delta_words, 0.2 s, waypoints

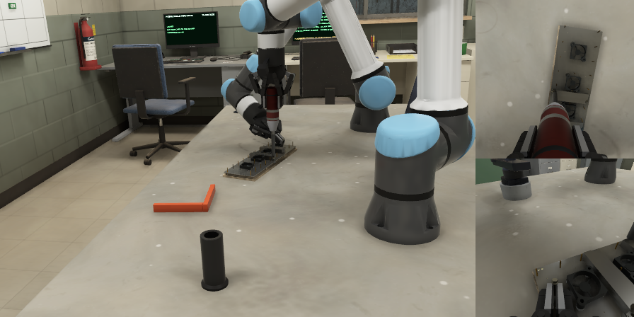R 113 427 1516, 55 50 -67, -77 0 -63, 2. L 88 266 1356, 0 100 1, -93 -1 35, 36. Camera 463, -2 31 95, 100 5 0

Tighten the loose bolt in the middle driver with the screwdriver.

R down 1 tipaway 0 close 1 L down 2 tipaway 0 close 9
